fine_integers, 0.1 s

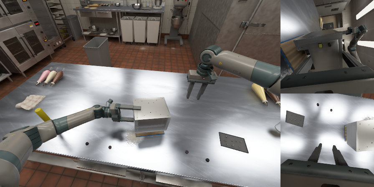R 680 -217 248, 0 -1 -100, 1 100 -1, 47. L 576 90 150, 9 -100 -2, 0 -2 100, 108. Camera 139 13 752, 71 11 -69, 15 -99 0
67964,-21695,24825,-86,-31379,80,4677,57563,8986,15021,15852,701,655,10829

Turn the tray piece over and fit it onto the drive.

67931,-21666,24853,-85,-31383,84,4677,57463,8867,12236,15667,681,673,9801
